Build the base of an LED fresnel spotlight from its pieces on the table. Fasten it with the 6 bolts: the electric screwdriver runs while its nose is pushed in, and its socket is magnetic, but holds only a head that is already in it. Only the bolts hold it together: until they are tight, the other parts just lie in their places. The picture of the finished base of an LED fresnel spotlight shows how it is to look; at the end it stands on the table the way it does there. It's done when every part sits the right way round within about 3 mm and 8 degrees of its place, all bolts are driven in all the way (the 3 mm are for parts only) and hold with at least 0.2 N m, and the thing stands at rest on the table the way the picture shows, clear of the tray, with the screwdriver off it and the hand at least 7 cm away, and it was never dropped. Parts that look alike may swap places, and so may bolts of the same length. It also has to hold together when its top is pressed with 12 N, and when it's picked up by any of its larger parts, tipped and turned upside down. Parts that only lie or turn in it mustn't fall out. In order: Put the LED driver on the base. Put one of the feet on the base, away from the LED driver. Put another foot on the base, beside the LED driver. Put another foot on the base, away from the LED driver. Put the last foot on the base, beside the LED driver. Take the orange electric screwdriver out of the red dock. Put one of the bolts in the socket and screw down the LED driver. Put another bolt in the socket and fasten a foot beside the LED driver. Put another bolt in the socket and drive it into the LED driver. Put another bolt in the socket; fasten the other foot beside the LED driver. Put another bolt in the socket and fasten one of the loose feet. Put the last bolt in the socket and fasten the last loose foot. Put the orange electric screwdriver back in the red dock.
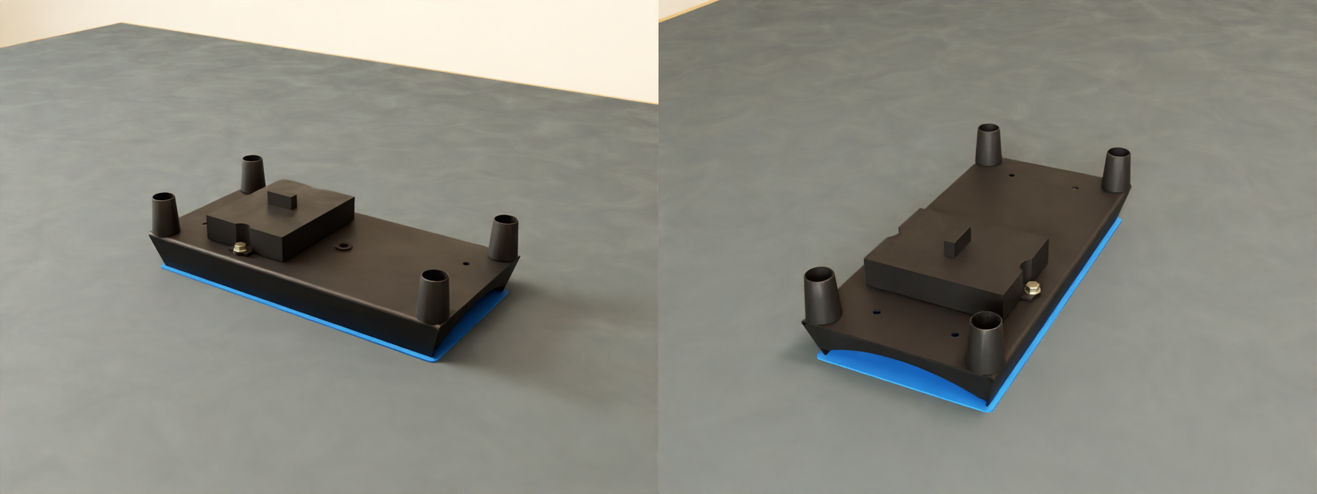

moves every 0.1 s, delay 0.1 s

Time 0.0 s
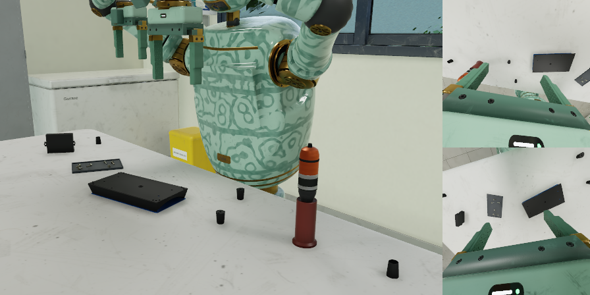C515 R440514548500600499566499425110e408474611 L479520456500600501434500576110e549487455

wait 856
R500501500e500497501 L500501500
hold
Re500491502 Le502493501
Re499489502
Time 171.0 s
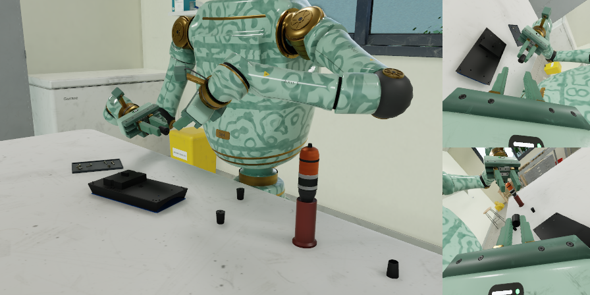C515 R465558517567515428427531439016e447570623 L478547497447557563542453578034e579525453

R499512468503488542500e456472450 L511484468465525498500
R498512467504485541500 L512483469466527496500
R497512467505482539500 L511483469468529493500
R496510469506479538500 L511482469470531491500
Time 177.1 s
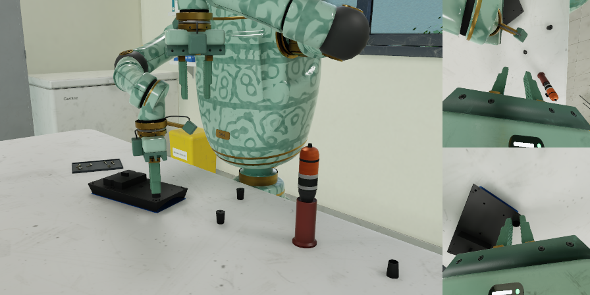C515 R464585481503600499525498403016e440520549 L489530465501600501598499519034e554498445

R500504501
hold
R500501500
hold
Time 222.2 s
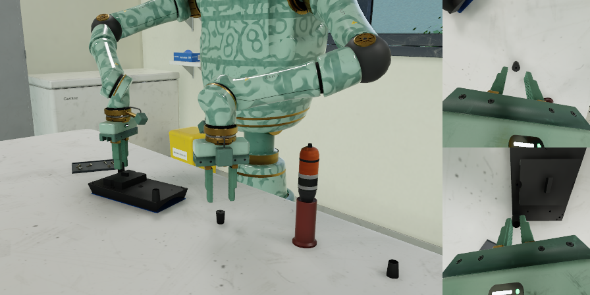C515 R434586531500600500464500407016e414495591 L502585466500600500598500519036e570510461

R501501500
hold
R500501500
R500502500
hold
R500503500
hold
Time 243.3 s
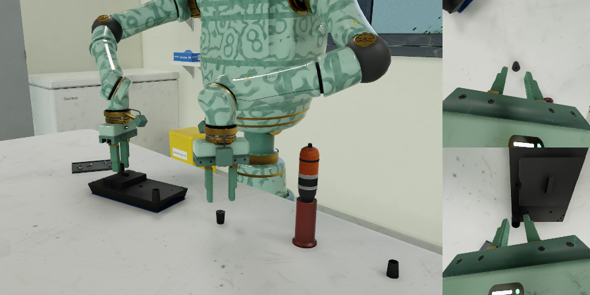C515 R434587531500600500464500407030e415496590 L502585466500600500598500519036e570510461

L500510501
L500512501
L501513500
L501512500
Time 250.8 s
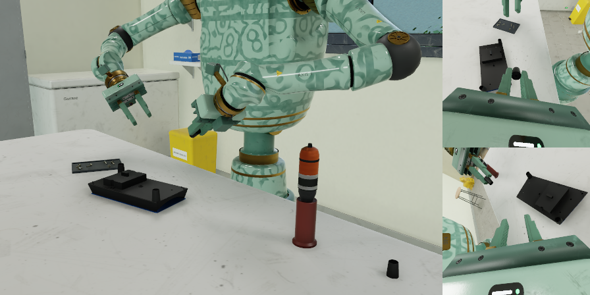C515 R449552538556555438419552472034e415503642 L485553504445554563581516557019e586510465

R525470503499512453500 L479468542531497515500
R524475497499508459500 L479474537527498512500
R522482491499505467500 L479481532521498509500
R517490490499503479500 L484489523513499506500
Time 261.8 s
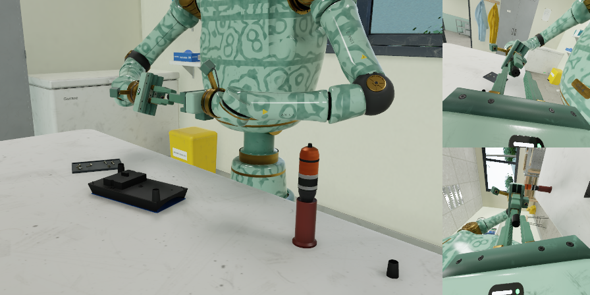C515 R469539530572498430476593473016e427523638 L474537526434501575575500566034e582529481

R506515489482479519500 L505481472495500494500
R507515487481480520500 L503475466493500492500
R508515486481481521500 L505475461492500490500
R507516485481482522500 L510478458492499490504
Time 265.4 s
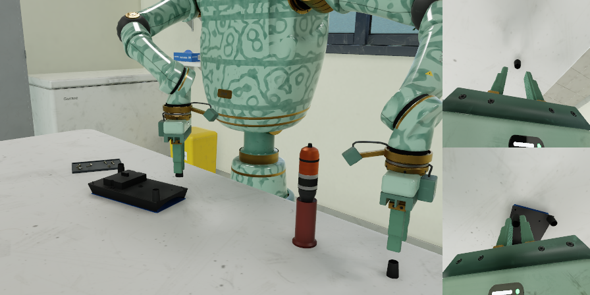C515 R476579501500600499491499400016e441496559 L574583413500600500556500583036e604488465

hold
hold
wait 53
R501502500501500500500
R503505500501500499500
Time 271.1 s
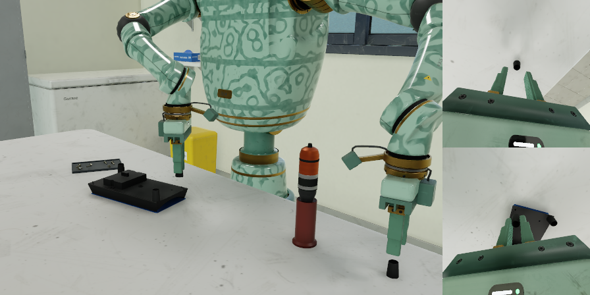C515 R476579501500600499491499400016e441496559 L574585414500600500556500583036e604489465

R505508500502500499500
R505509500
R504509500501500499500
R503508500
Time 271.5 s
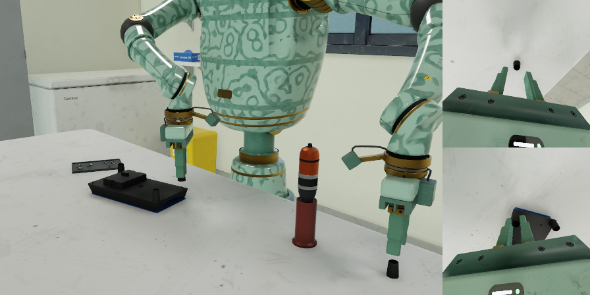C515 R477582501501600501491501400016e444498558 L574585414500600500556500583036e604489465

R501506500
R500505501
R500504501
hold
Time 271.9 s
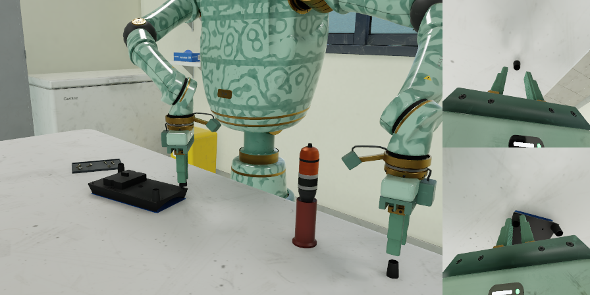C515 R478585501502600502491502400016e445500558 L574585413500600500556500583036e604489465

R500501500
R499501501
R500501501
R500501501
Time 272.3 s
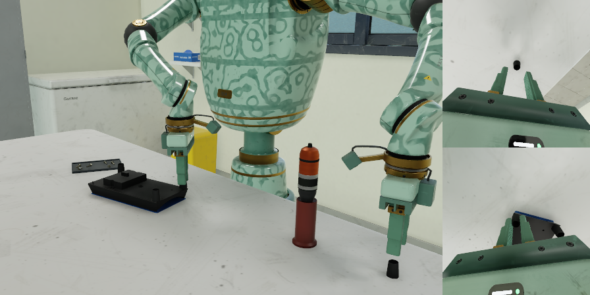C515 R478586501502600502491502400016e446501558 L574585413500600500556500583036e604489465

hold
R501501500
R501502500
hold
R501501500
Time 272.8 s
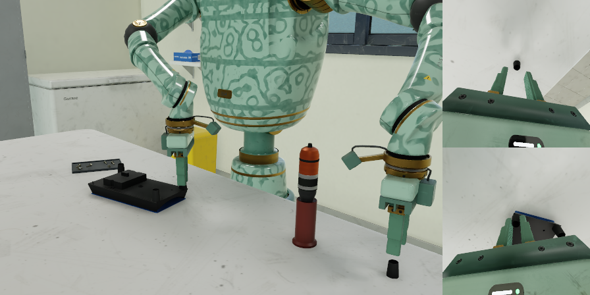C515 R478587501502600502491502400016e446501558 L574585414500600500556500583036e603489465

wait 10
R501502500500500500515
R501502500500500500513
hold
hold
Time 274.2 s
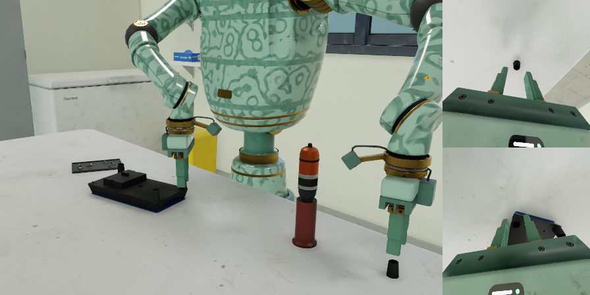C515 R478587501501600502491502400030e447501557 L574585414500600500556500583036e604489465

hold
hold
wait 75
L500502501
L500505501
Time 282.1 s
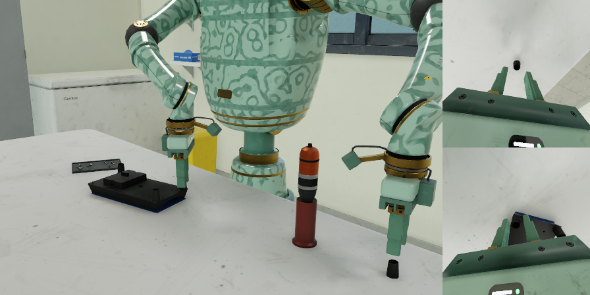C515 R478588501502600502491502400029e447501558 L574585413500600500556500583036e604489465

L500509501e496503498
L500512501
L500513501
L501513501
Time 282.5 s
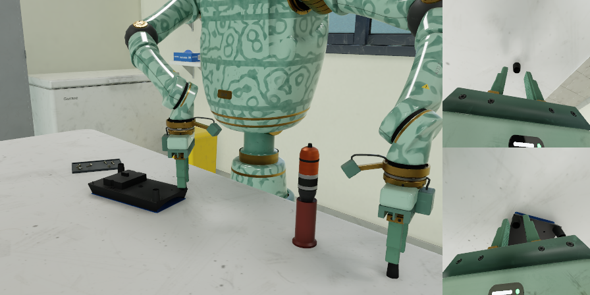C515 R478588501502600502491502400029e446502557 L574589414500600500556500583036e602491464

L501511500
L500508501
L500505501
L499503500
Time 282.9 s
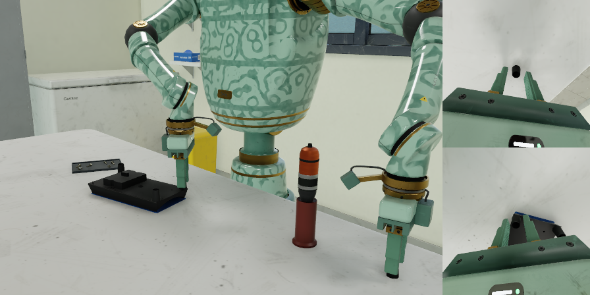C515 R478588501502600502491502400029e446501557 L575594414500600500556500583036e600494464

hold
hold
L501499501500500500464
hold
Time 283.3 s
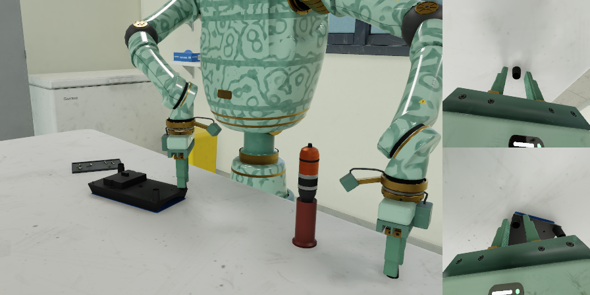C515 R478588501502600502491502400029e446501557 L574594414500600500556500583036e600495464

hold
L500500500
hold
hold
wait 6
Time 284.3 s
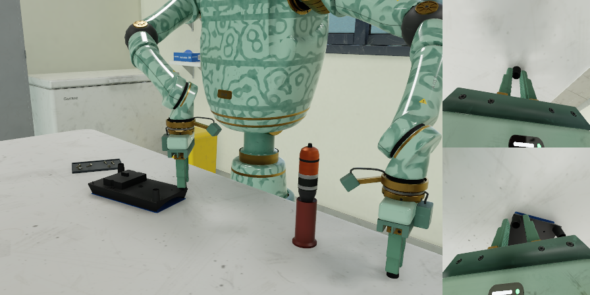C515 R478588501502600502491502400029e446501557 L574594414500600500556500583017e600495464

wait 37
R500499500
R500497500 L500497501
R500493500500500499504 L500493501
R499487502499502498500 L497486500
R499481503497506497500 L493480500502500502500
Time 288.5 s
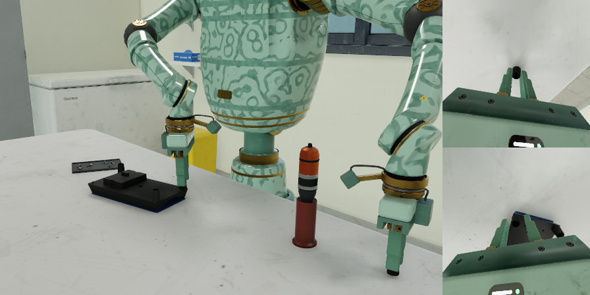C515 R478586501503600502490502400033e446501557 L574592414500600500556500583017e600494464

R498477507493515492500 L487470500504500504500
R496474512490524486500 L481463500507500506500
R493472517488530480500 L474458502508500508500
R491472520488534476500 L469457505509499509500
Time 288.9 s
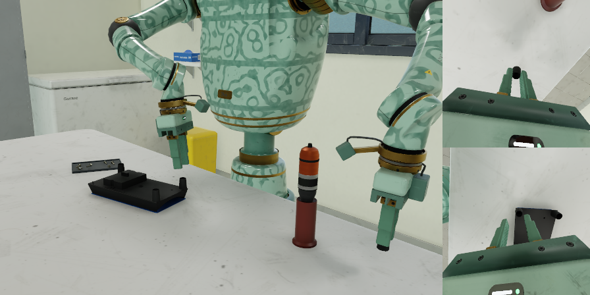C515 R477575505516598488465494407033e433499566 L568579414494600507556498583017e602488464

R489473523489535472500 L466458509510499509500
R488474525491534469500 L465460512510500509500
R487475527494531466500 L464461515510500510500
R487475527495529464500 L464462518510500510500
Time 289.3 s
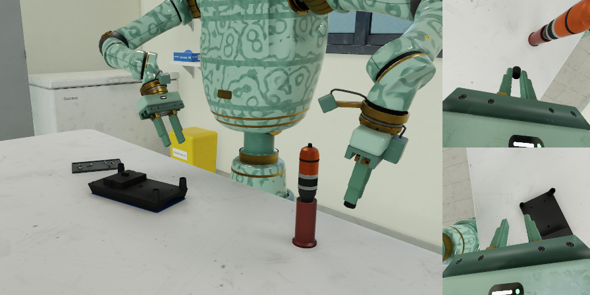C515 R472564514540582459424506436033e418508596 L553562418481596520556494583017e602484462

R487475527497527463500 L464465521510500509500
R487474528499525461500 L463467525510500509500
R487473528500521459500 L462470527510500510500
R485473529501518457500 L463470527510500510500
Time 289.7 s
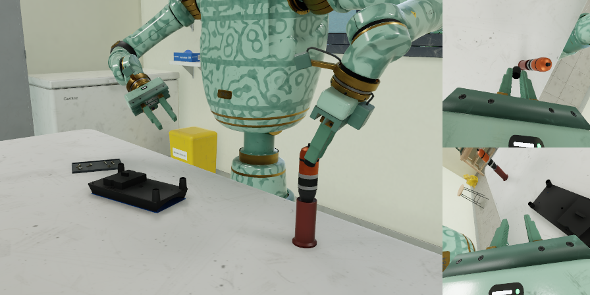C515 R466553526558553438419549466033e419515627 L538547427469589533557490582017e601482462

R486474529502515456500 L463471529510499509500
R487474528502512455500 L463473532511499509500
R493478519502508462500 L464476533510500510500
R499481509501505470500 L463478534510500510500
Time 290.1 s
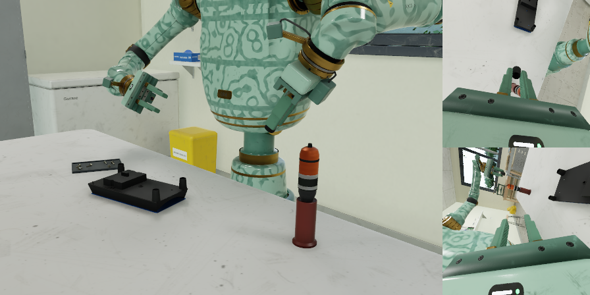C515 R460542538566515426458589481033e427518648 L523536440457579545558486581017e601482461

R504488500500502481500 L464480536510500509500
R506495496500501491500 L464481538510500509500
L465483540510499510500e495504498
R502499499500500499500 L465485542510499510500
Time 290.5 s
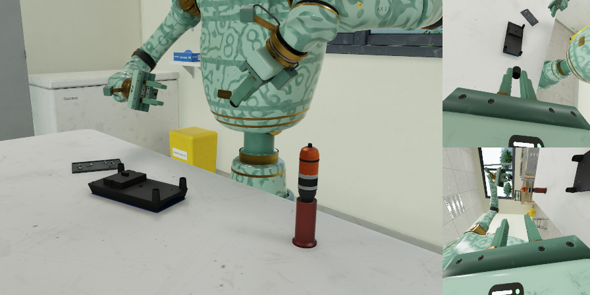C515 R462538538565501424479596483033e432521650 L507527456448566555560482578017e599484461

L467488542510500510500
L468490542510500509500
L469493543510499509500
L471495544510499509500
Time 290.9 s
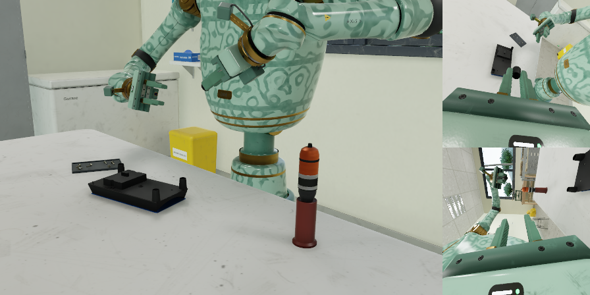C515 R462538538565500424480596483033e432522650 L494523474440550563562479576017e596489460

L472498545510500510500
L473501546510500510500
L475505547510499509500
L478508547509499509500e486529509
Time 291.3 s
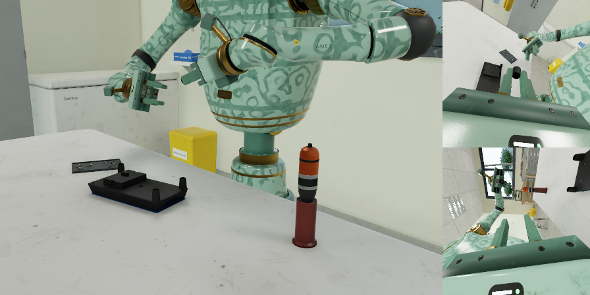C515 R462538538565500424480596483033e432522650 L482522493435532569565476572017e590499461

L483512546509499509500
L486517545509500509500
L490522543510500509500
L494525540509499509500
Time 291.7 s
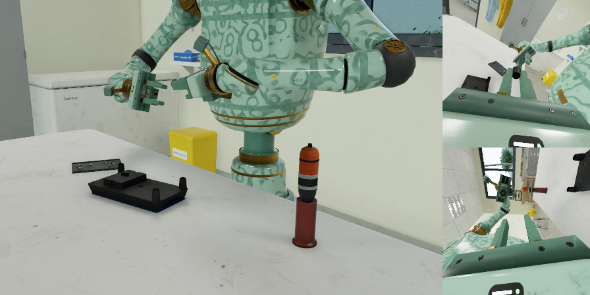C515 R462538538565500424480596483033e432521650 L475528512432513572568475569017e585513467

L496522536508499507500
L496517533506500505500
L494511523503500503500
R500500500 L494505513501500501500
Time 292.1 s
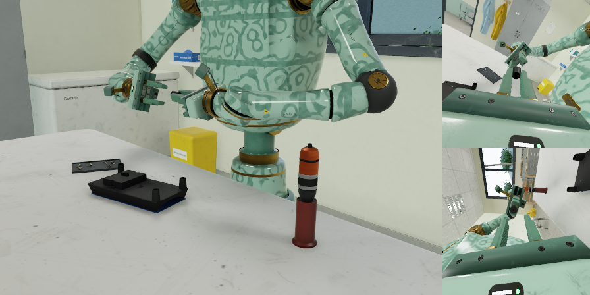C515 R462538538565500424480596483033e432521650 L473537527431499572570474567017e583528480

L497501506
L499500502
hold
hold
hold
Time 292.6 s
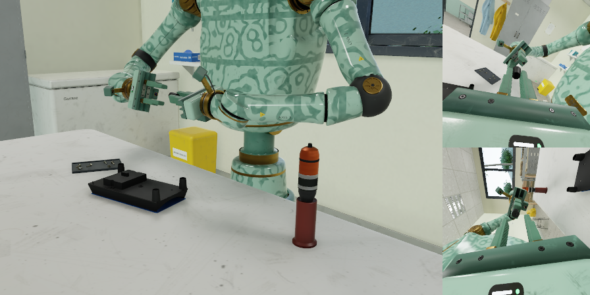C515 R462538538565500424480596483033e432521650 L472538529431498572570474567017e581530482

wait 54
B500495500
B500486500
B500475500
B500465500
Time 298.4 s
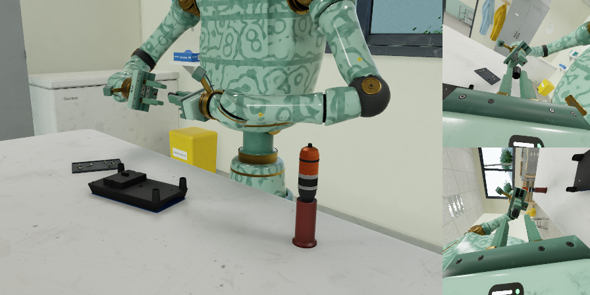C515 R461538540565501424480596483033e430522652 L470538531431498572570474567017e579530484

B500457500
B500453500
B500453500
B500455500
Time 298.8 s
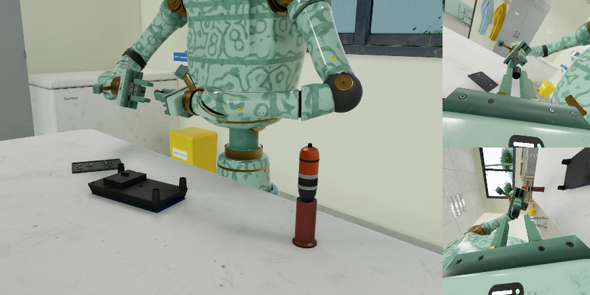C515 R449538553565500424480596483033e419521665 L459538544431498572570474567017e568530497

B500459500
B500467500
B500478500
B500490500
